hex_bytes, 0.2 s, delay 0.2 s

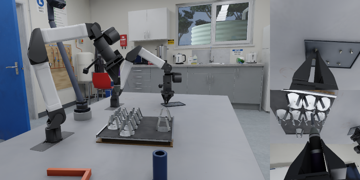R -98 109 943, 54 84 8, -13 0 99, 33. L 209 328 1382, 0 100 -8, 99 1 10, 10. Camera 344, 0 16 99, 100 3 0

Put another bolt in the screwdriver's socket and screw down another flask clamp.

800800800800800800B1C8008258047E180A80DFFF
